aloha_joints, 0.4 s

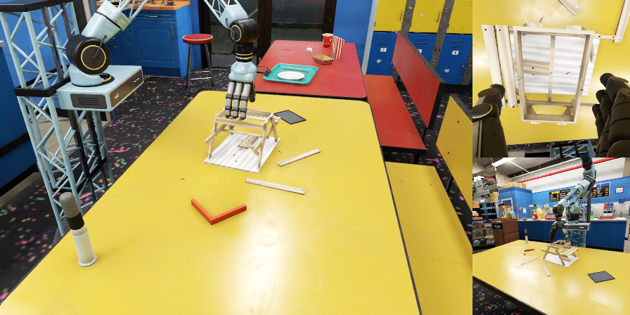R joints -45 44 -59 112 48 53 66, 666 12 204, 0 0 -100, -25 -97 0, 152, tips 0 -91 176, 30 89 178, 0 89 178, -30 89 178. Torso joints 509. Base. Camera 825 -1326 729, -12 86 -49, 99 14 -1
[-0.781, 0.769, -1.029, 1.947, 0.838, 0.928, 1.144, 1.00, 0.000, -0.091, 0.176, 0.030, 0.089, 0.178, 0.000, 0.089, 0.178, -0.030, 0.089, 0.178, 0.509, 0.000, 0.000, 0.000]

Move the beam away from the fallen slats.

[-0.757, 0.796, -0.996, 1.950, 0.871, 0.899, 1.122, 1.00, 0.000, -0.091, 0.176, 0.030, 0.088, 0.178, 0.000, 0.088, 0.179, -0.030, 0.089, 0.179, 0.510, 0.000, 0.000, 0.000]
